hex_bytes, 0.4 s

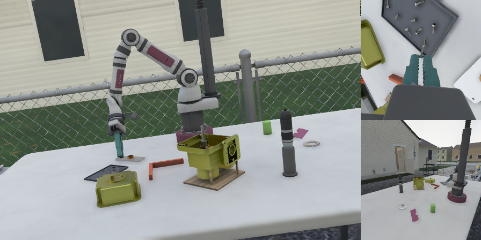R -303 445 1443, 7 76 -65, 22 62 75, 6. Camera 1258, -3 23 97, 99 14 0

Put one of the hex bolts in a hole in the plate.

6F793777DA416A3D59FFF
